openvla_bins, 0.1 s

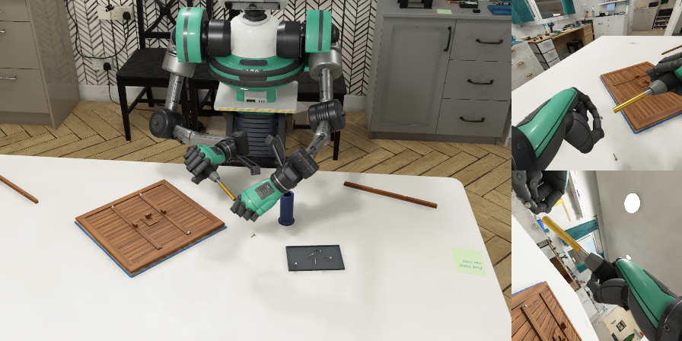R -192 27 1596, -74 66 -13, -12 -32 -94, 0, tips 35 65 102, 20 37 69, 5 35 70, -9 30 67, -21 28 66. L -36 109 1527, -34 55 76, 76 -31 57, 0, tips 18 -39 106, 19 -51 108, 6 -44 64, -10 -43 57, -22 -41 51. Base. Camera 1027, 0 -85 -53

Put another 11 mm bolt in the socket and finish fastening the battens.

130 130 127 128 128 128 0 128 128 128 128 128 128 129 128 129 128 128 128 128 128 128 128 128 128 128 128 128 0 128 128 128 128 128 128 128 128 128 128 128 128 128 128 128 128 128 128
